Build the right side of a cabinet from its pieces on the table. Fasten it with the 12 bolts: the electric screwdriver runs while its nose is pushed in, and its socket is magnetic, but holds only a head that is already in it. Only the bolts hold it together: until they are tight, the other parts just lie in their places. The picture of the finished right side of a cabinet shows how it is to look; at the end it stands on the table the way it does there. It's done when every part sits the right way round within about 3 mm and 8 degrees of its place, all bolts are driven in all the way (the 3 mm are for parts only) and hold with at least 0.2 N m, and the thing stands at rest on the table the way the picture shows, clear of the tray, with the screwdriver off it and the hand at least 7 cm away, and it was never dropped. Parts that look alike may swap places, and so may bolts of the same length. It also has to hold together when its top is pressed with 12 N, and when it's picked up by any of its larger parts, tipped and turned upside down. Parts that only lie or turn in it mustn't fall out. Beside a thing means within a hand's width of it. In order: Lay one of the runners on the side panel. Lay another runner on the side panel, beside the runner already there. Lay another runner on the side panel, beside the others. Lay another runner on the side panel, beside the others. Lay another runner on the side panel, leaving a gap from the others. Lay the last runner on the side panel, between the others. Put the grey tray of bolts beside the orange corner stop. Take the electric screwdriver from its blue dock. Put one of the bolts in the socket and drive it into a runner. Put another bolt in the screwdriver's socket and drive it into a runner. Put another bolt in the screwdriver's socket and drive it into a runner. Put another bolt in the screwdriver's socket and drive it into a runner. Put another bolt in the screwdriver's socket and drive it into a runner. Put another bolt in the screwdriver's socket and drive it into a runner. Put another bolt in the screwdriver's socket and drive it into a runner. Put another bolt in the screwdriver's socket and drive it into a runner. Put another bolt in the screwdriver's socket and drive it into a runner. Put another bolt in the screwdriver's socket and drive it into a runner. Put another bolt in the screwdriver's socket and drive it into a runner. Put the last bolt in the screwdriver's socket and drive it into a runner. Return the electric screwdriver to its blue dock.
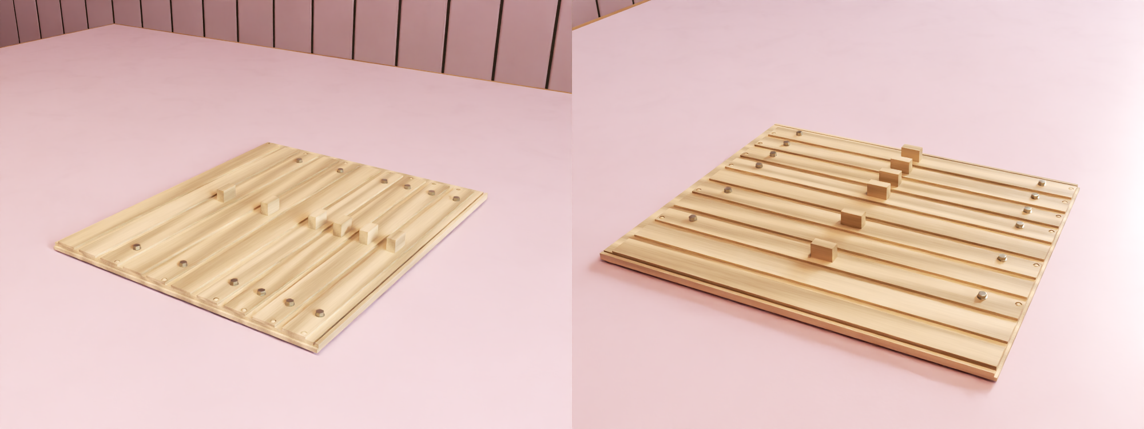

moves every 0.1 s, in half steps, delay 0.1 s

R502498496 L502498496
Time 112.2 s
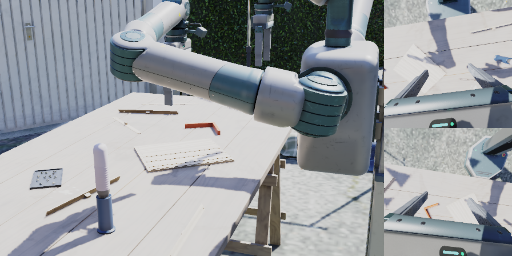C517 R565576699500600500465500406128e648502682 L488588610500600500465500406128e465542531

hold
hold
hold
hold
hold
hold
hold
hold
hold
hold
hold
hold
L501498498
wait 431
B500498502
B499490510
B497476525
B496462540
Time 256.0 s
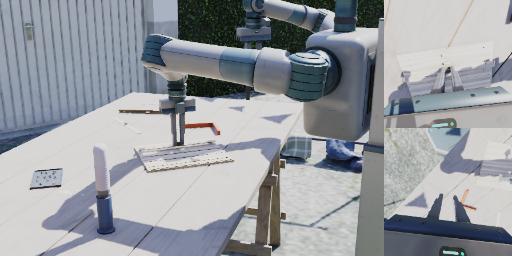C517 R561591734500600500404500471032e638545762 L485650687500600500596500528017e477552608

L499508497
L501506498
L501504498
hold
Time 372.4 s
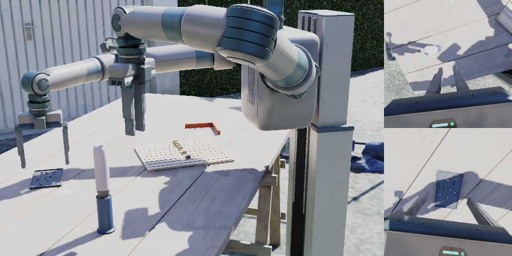C517 R380642617500600500598500519124e442570676 L463590537499600501549500587032e526525480

R502516505
R502528510
R499538511
R499544511
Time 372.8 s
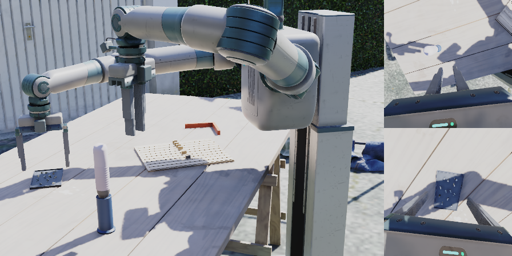C517 R380645618500600500598500519124e443571676 L463590537499600501549500587032e526525480

R500542509
R501534507
R502526505
R502518501
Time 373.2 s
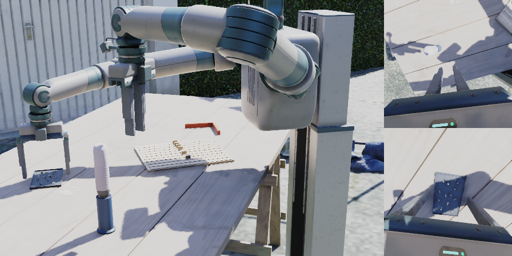C517 R379652619501600500598499519124e443575676 L463590537500600501549500587032e526525480

R500510500
hold
hold
hold
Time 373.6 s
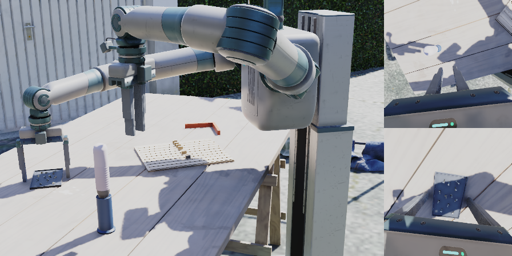C517 R379654619500600500598500519124e443577675 L463590537499600501549500587032e526525480

R504498502499498502484
hold
hold
R503498504500500500500
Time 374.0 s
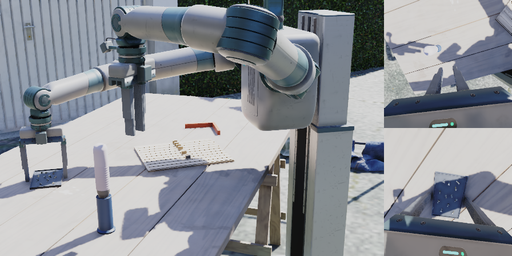C517 R379654619500600500598500520108e443577675 L463590537499600501549500587032e526525480

R503498504500500500491
hold
R504498502500500500491
hold
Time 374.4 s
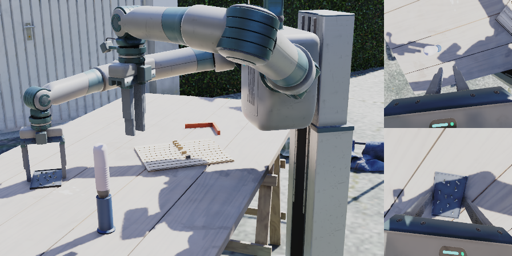C517 R379654619500600500598500520096e443577675 L463590537499600501549500587032e526525480

hold
R502496501500500500490
R501496503500500500490
R501496503500500500490
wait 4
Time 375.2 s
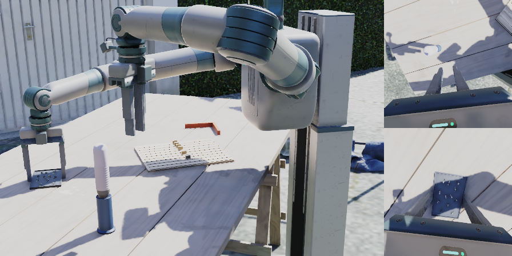C517 R379654619500600500598500520096e443577675 L463590537499600501549500587032e526525480

hold
hold
hold
hold
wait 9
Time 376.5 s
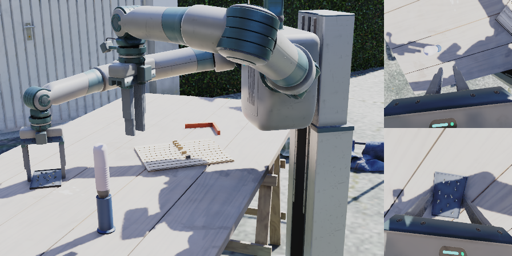C517 R379654619500600500598500520096e443577675 L463590537499600501549500587032e526525480

hold
hold
hold
hold
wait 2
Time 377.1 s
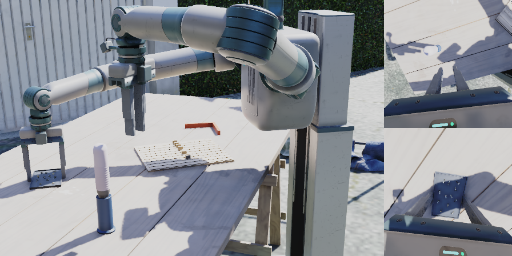C517 R379654619500600500598500520096e443577675 L463590537499600501549500587032e526525480

hold
hold
hold
hold
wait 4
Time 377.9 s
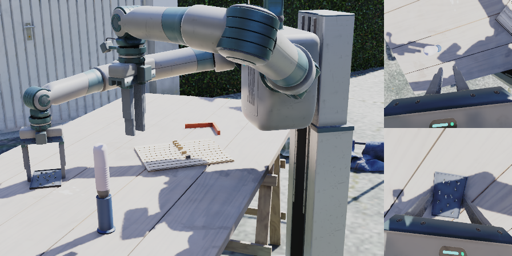C517 R379654619500600500598500520096e443577675 L463590537500600501549500587032e526525480

hold
hold
hold
hold
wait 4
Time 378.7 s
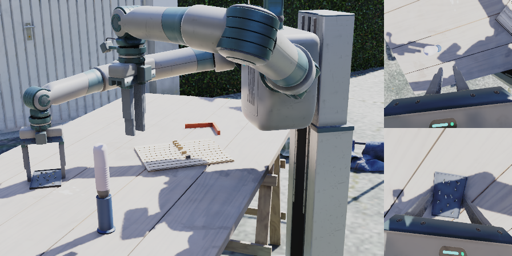C517 R379654619500600500598500520096e443577675 L463590537499600501549500587032e526525480

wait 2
R504496502
R504492502
R504486502
R504476502
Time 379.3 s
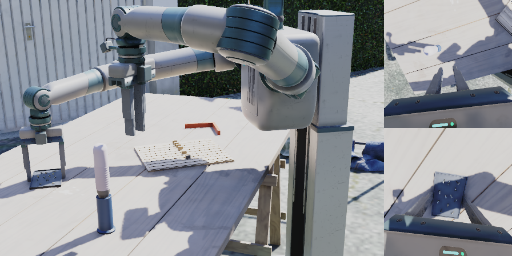C517 R379654619500600500598500520096e443577675 L463591537500600501549500587032e526525480

R504462502
R504446502
R505432503
R505434503
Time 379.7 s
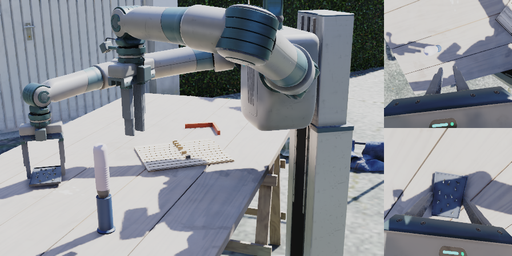C517 R379651619500600500598500520096e443575676 L463591537500600501549500587032e526525480

R504440502
R502452501
R502464501e499480488
R502474501
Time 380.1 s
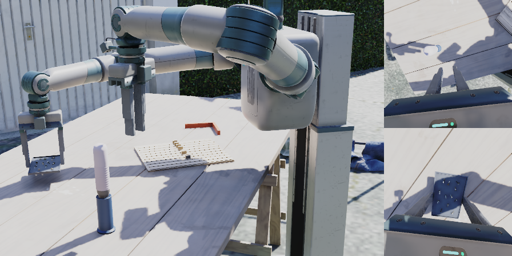C517 R379642619500600500598500520096e442570677 L463590538500600501549500587032e526525480

hold
hold
hold
hold
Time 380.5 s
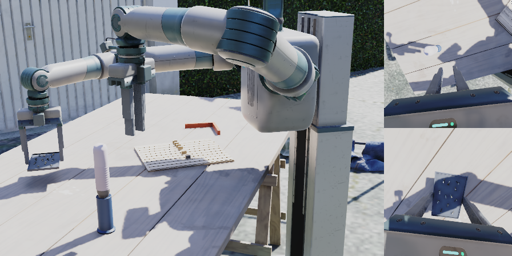C517 R379639619500600500598500520096e442568677 L463590538499600501549500587032e526526480

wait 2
B497499496
B486497484
B471495467
B456493450
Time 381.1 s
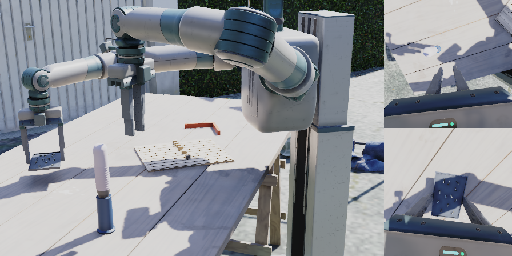C517 R380640622501600500598499519096e445568680 L462591539500600501550499587032e525526481

B447492440
B445491438
B450492444
B461493456
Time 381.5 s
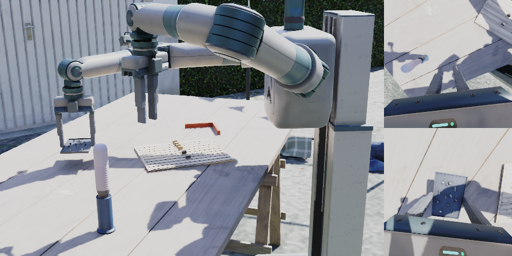C517 R401639660500600500600500503096e473568707 L470590566499600501563500578032e521526497

B477496473
B489497486
B487495482
B475488467
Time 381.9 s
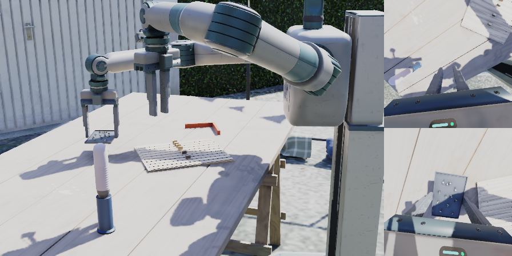C517 R415639679500600500600500494096e491569718 L475590579500600501570500572032e520526507

B460482450
B450478440
B447478436
B452480441
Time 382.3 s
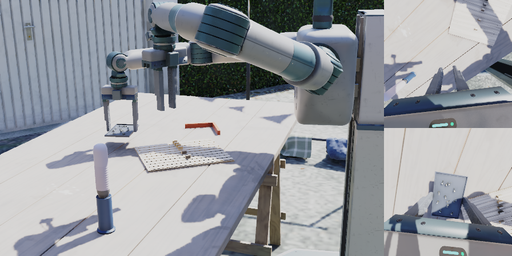C517 R436640708500600500598500481096e517568739 L482590601500600501578499562032e519525523

B463484454
B477490471
hold
hold
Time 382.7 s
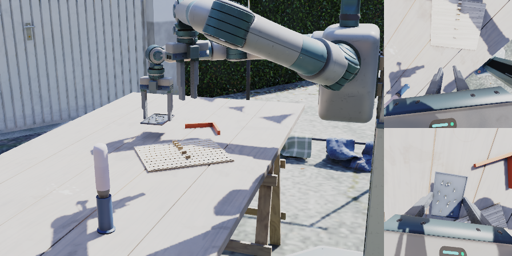C517 R464639736500600499595500468096e547569754 L496590623500600500586500551032e520526541

hold
hold
hold
hold
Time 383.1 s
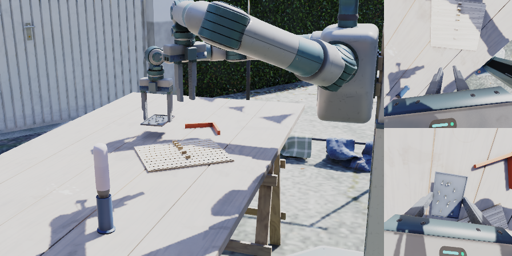C517 R463640736501600500595499468096e548568754 L494591623500600501586499551032e520526541

hold
hold
hold
hold
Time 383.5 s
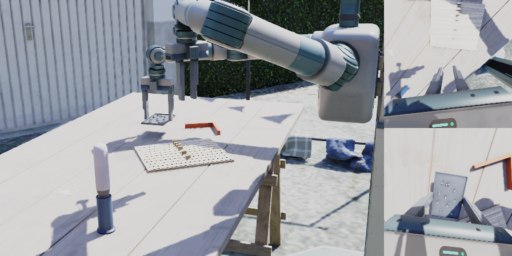C517 R464639736500600500595500468096e548568754 L495591623500600501586500551032e520526541

hold
hold
hold
hold
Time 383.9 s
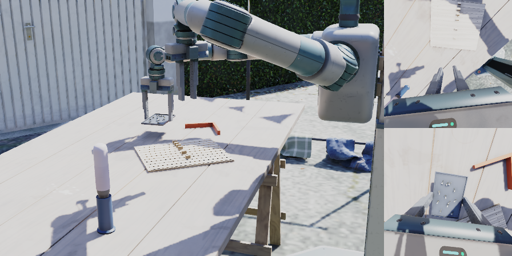C517 R464639736500600500595500468096e548568754 L495590623500600501586500551032e520526541

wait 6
R504492500
hold
L504498500500500500540
R509492504 L498498490
R517492511 L490496475
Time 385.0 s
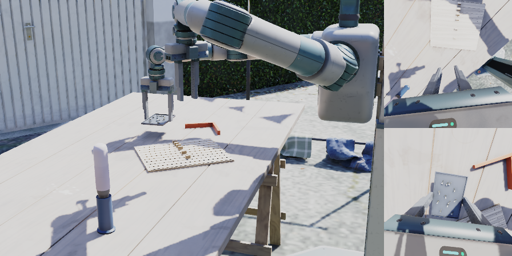C517 R464639736500600500595500468096e548568754 L495591623500600501586499551055e520526541

R529494519 L473496451
R540494527 L459494430
R552494539 L447494409
R563492549 L439494394e529530450
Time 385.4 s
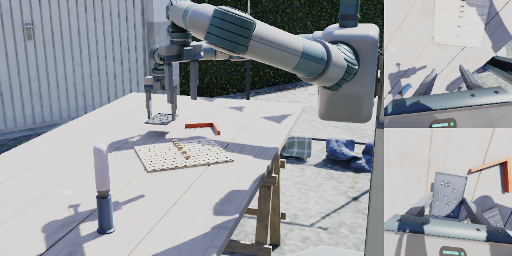C517 R468640739500600500595500468096e550569760 L490590614500600501586499551072e522529537

R572492558 L435494387
R578494563 L434492389
R580496564e561502579 L434492389
R581498562 L434494389e517520475
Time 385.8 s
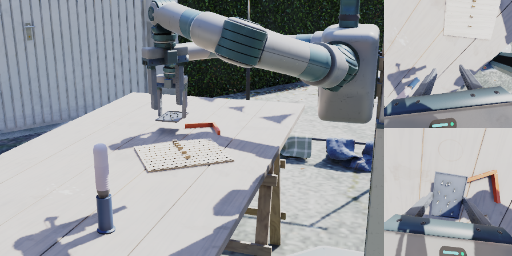C517 R479640749499600500595501468096e560570774 L479590596501600502586499551072e528534528

R579498561 L433494388
R581496562 L432494386
R582496563 L432494386
R582496563 L433494387
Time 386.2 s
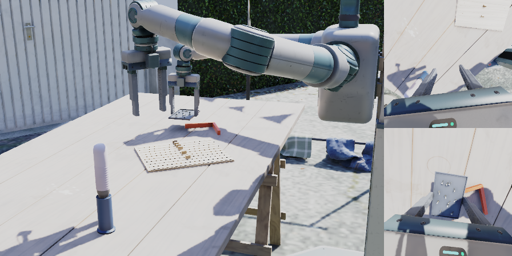C517 R492641759500600500595500468096e571570788 L467589576501600502586498551072e531538523

R581494562 L434496389e496500504
R582492563 L436496390
R582492563e575496551 L436496390
R582494563 L437494388
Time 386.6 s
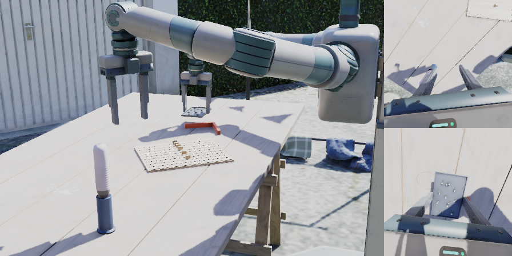C517 R506641770500600500595500468096e584570798 L456589557501600502586498551072e532540522

R580496564 L440496392
R578498563 L442498397496500503500e468488533
R572502558 L451502415
R566510551 L462506437
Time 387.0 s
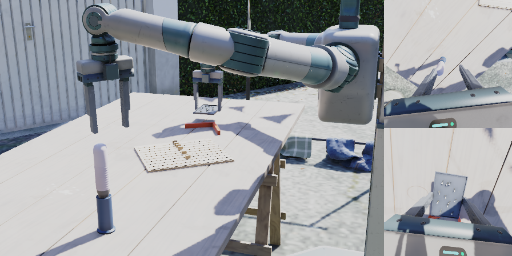C517 R519641781500600500595500468096e598570807 L446589539501600502586498551072e529540525

R555522543 L476510463
R544530533 L488510483
R529534523 L496508496
R516534512
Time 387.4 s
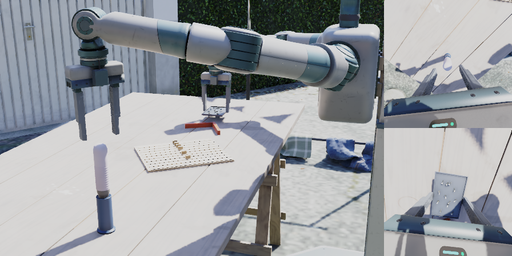C517 R527646788500600500595500468096e609571811 L442591533500600501586499551072e525539528

R509532504
R504526500 L502500501
R503516499
R502510501
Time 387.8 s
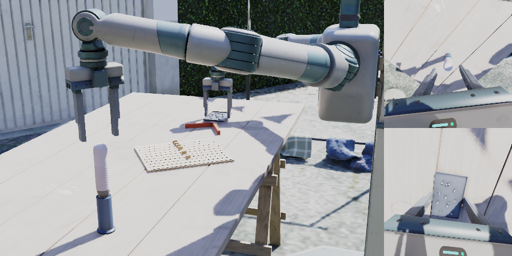C517 R528653789500600500595500468096e610574811 L441592533500600500586500551072e526539528

hold
R502498501
hold
hold
hold
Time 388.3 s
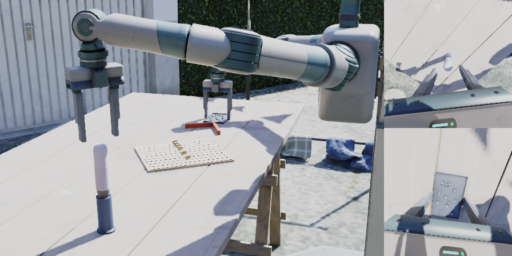C517 R528654790500600500595500468096e610575811 L441592533500600500586500551072e525539528

hold
hold
hold
hold
hold
R501496498
R501498498
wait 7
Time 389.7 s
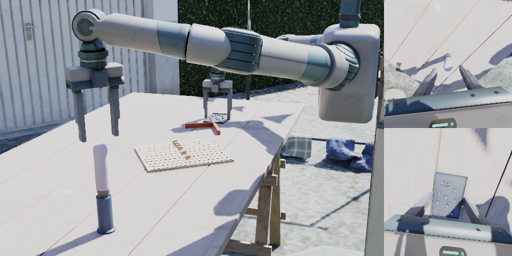C517 R528654789500600500595500468096e610575811 L441592533500600500586500551072e525539528

hold
hold
hold
hold
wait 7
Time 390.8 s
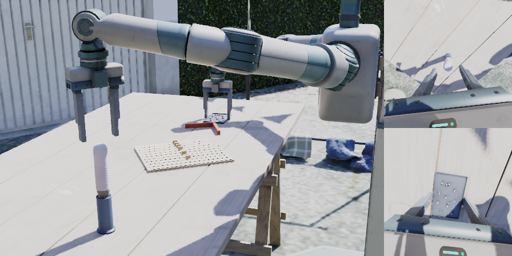C517 R528654789500600500595500468096e610575811 L441592533500600500586500551072e525539528

hold
hold
hold
hold
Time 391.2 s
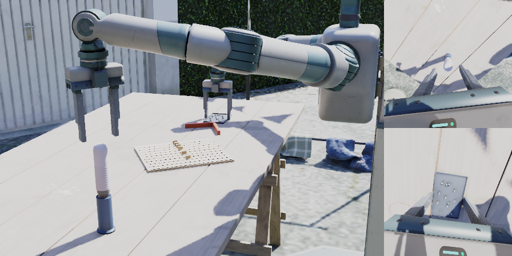C517 R528654789500600500595500468096e610575811 L441592533500600500586500551072e525539528

hold
hold
hold
hold
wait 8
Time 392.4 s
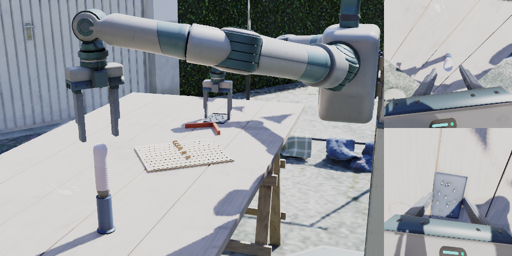C517 R528654789500600500595500468096e610575811 L441592533500600500586500551072e525539528

hold
hold
hold
hold
hold
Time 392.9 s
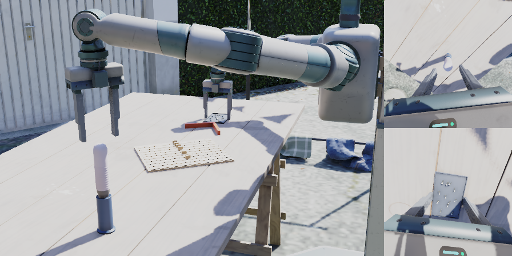C517 R528654789500600500595500468096e610575811 L441592533500600500586500551072e525539528

hold
L503502499
L503508499
L502524501
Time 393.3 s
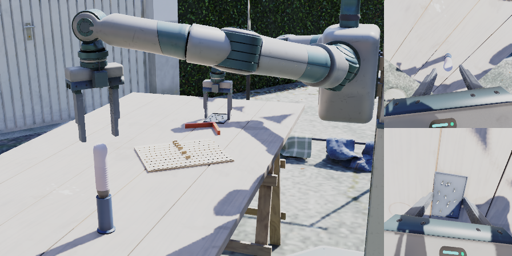C517 R528654789500600500595500468096e610575811 L441592533500600500586500551072e525540528

L503544504
L503564504
L502580501
L503590499
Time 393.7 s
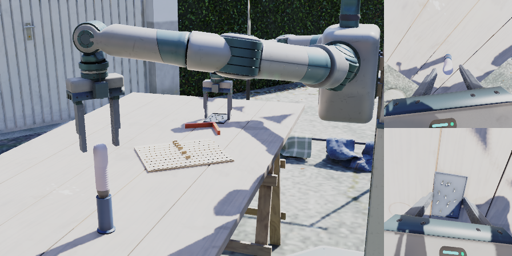C517 R528654789500600500595500468096e610575811 L441600533500600500586500551072e526542527

L502592501
L502586501
L503576499
L504564497
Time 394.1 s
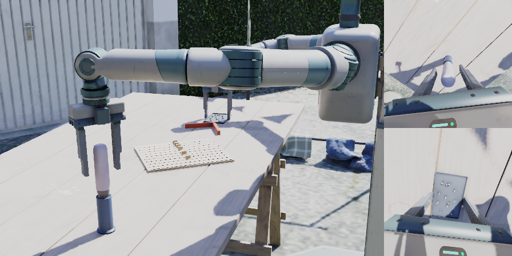C517 R528654789500600500595500468096e610575811 L441616533500600500586500551072e526549525

L505552498
L504538500e496508504
Re495496497 L504526502
L504514502e493500505
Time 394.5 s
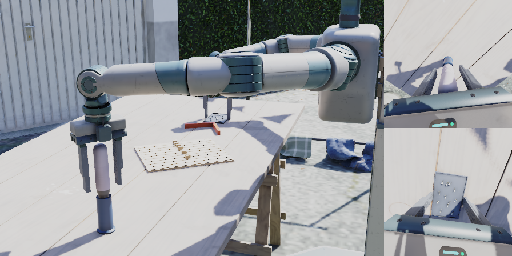C517 R528654789500600500595500468096e610576811 L441625532500600500586500551072e526552524

L501504503
hold
L502498501
L504496502500500500474
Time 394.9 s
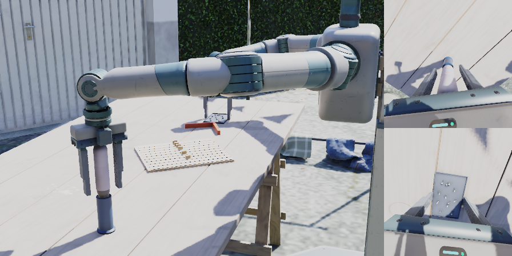C517 R528654789500600500595500468096e610575811 L441627533500600500586500551072e526552524

hold
hold
hold
L503498499500500500492
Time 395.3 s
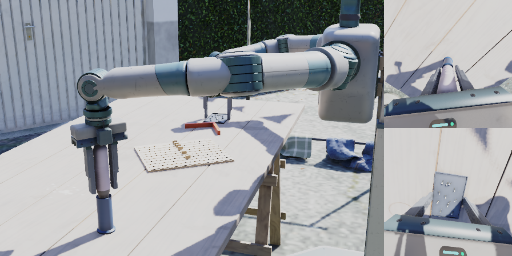C517 R528654789500600500595500468096e610575811 L441627533500600500586500551046e526552524

hold
L502498501500500500462
hold
hold
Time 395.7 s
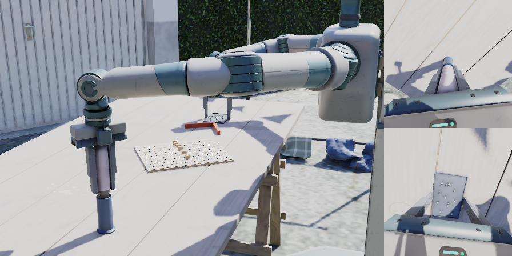C517 R528654789500600500595500468096e610575811 L441627533500600500586500551036e526552524

hold
hold
hold
hold
hold
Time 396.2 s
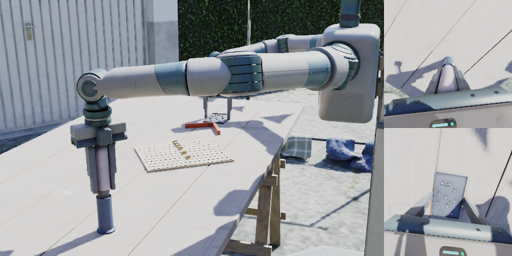C517 R528654789500600500595500468096e610575811 L441627533500600500586500551036e526552525

hold
hold
hold
hold
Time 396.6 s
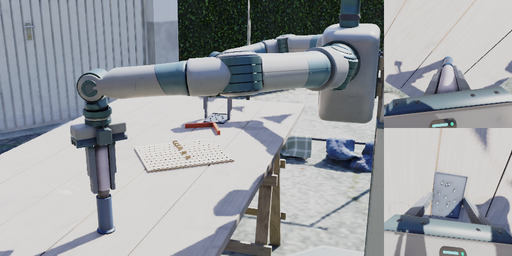C517 R528654789500600500595500468096e610575811 L441627533500600500586500551036e526552525

hold
hold
hold
hold
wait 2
